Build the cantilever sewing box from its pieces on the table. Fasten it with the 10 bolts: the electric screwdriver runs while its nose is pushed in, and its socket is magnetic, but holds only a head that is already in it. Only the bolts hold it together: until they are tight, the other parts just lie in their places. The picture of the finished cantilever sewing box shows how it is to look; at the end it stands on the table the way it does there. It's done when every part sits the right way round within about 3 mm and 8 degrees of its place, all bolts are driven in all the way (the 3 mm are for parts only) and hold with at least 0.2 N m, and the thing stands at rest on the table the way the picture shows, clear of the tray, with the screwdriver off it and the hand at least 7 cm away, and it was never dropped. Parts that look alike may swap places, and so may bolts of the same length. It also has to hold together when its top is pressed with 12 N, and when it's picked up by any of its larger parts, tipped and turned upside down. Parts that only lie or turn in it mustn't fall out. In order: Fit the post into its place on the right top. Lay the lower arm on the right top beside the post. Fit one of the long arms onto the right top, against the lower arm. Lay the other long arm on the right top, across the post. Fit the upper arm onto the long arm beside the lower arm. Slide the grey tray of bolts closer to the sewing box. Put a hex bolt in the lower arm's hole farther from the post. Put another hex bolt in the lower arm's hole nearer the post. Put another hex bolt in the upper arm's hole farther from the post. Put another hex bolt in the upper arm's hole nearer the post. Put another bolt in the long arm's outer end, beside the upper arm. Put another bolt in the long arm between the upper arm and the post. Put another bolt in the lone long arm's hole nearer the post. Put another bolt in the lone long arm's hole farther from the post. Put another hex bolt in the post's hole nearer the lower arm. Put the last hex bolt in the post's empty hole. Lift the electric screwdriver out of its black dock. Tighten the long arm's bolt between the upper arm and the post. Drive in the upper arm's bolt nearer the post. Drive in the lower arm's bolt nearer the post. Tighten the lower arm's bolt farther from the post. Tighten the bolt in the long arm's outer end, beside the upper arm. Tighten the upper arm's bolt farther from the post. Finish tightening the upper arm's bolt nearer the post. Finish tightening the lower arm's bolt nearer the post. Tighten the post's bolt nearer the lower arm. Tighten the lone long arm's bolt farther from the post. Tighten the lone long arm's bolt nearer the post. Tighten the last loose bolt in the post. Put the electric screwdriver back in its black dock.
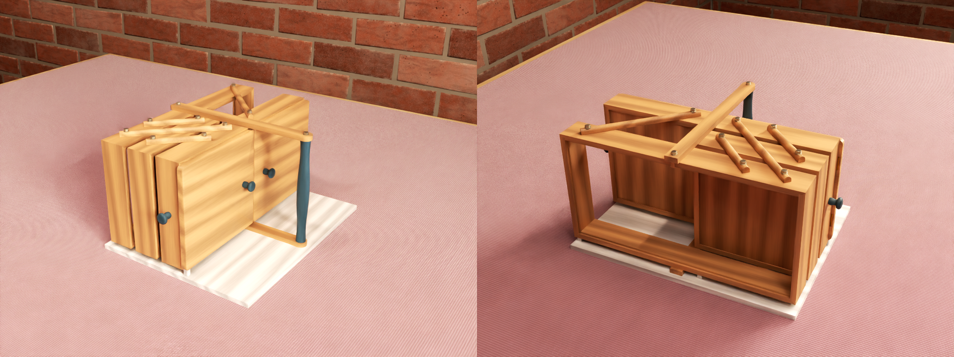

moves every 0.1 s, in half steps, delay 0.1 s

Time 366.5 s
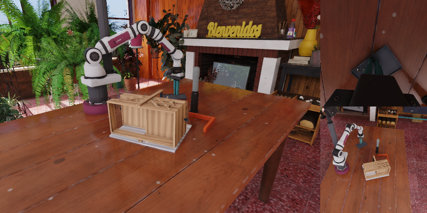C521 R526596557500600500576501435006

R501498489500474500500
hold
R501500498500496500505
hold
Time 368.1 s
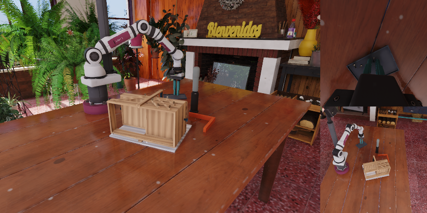C521 R526596555499600500585501447011

R505474507
R513468521
R518468529
R511482520
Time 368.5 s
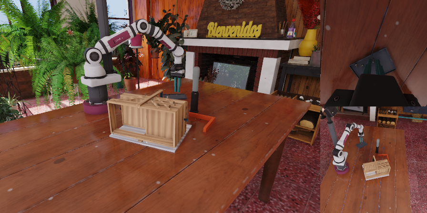C521 R528591558500600500585501447011

R502494508
hold
hold
hold
hold
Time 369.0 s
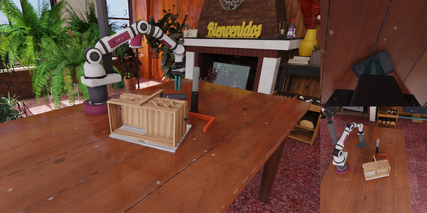C521 R529589560500600500585501447011

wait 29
R497508494505500496500
R490518481515500490500
R486522476523500488500
R489520480527500485500
R494518487522500485500
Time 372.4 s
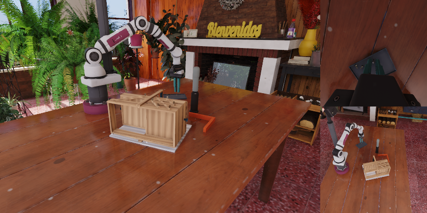C521 R527593556506599512585501448011

R498516492516500488500
R500516496
R498514499504500498500
R498510499
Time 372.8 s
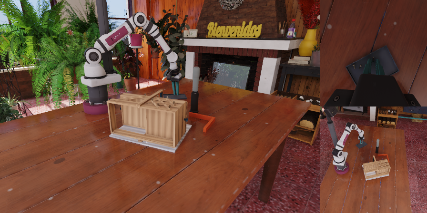C521 R526596555513597522585500448011

hold
R500504500
R500504500499500502489
hold
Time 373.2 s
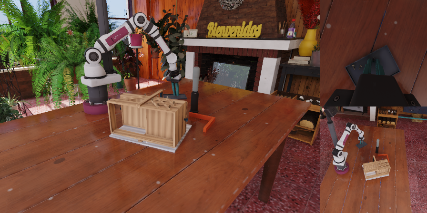C521 R526597555514596523585500448011

hold
hold
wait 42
R498502499
R496486495
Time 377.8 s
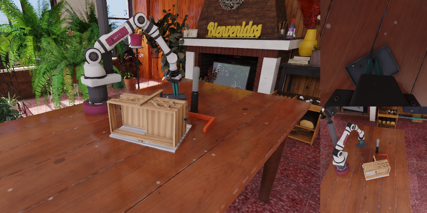C521 R526597555513597522585500448006

R494468487496500502500
R481454461487500506500
R465454432480500511500
R456456415475500516500
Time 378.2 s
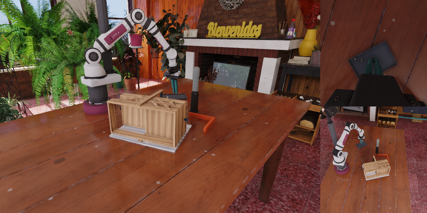C521 R523590549511598518585500448006

R452456411473500519500
R449456407471500518500
R449458404471500518500
R450458402469500519500
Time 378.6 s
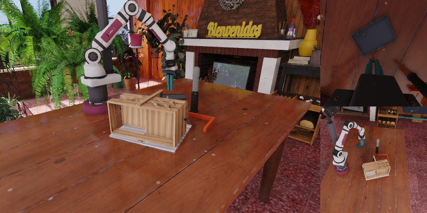C521 R513581531500600500585500448006

R450458402469500519500
R449458404469500519500
R449458404471500518500
R449458404471500518500
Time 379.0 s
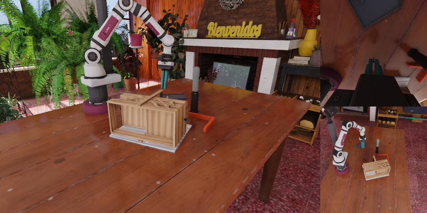C521 R503572511489597481585500448006

R449460404469500519500
R450460402469500519500
R450460402469500519500
R450460402469500519500
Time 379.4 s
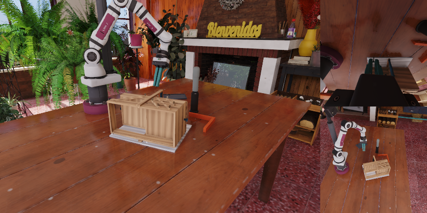C521 R493563491478590463585500448006

R449460404469500519500
R449462404469500519500
R450462402469500519500
R450462402467500518500
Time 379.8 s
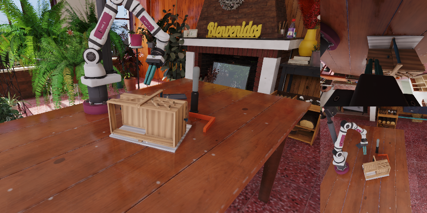C521 R482556471467578446585500448006

R450464402467500518500
R450468402469500519500
R450474402470500517500
R450484405470498517500
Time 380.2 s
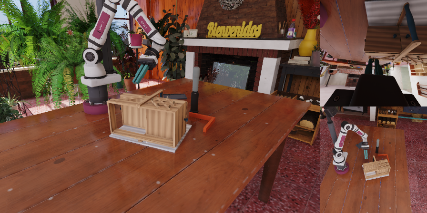C521 R472549451458561432585500448006

R454496412470498517500
R466514435476498514500
R479526460484498507500
R489522482
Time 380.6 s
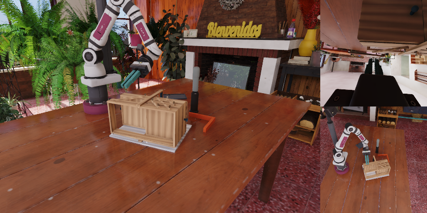C521 R463551435453542422586500448006

R497510494
R501502498500500500500
hold
hold
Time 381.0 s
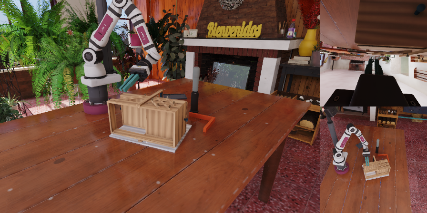C521 R462552434454541422586499449006

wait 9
R492500486
R479498468498500499500
R474500460499500497500
R477502464498500496500
R484504472
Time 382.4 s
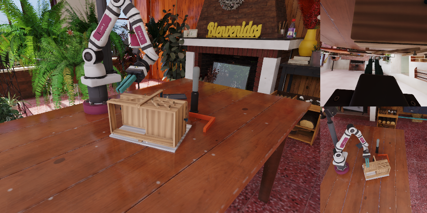C521 R459552428454542422586498448006

R489510482
R493512492498500499500
R497510498
R500508500
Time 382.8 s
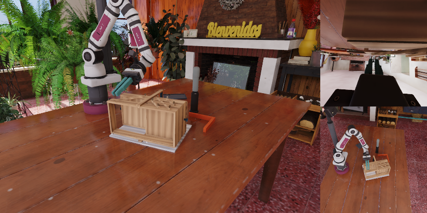C521 R456554424454541421586496448006

R500508500
R500506500
R500504500
hold
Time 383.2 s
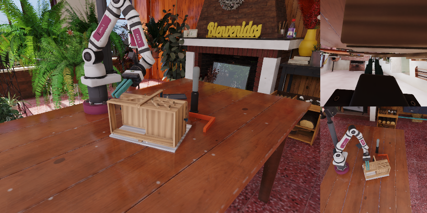C521 R456555424454541421586496448006

hold
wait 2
R500502500
R500504500
R500504500
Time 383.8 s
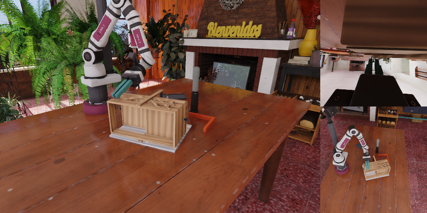C521 R456556424454541421586496448006

R500502500500500500515
R500500500500500500508
hold
hold
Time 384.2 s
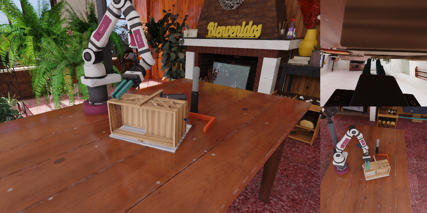C521 R456556424454541421586496448014

R500498500
R502492504
R506484513
R514480524
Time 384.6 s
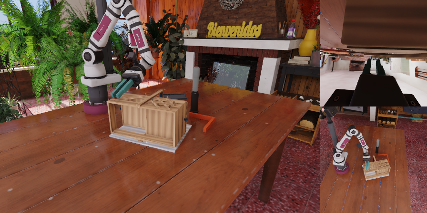C521 R457555425454541421586496448014

R520482534
R524484539
R522488538
R514494524
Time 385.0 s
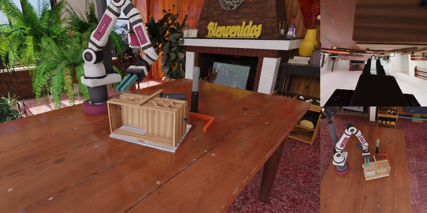C521 R461551432455541421586496449014

hold
hold
hold
hold
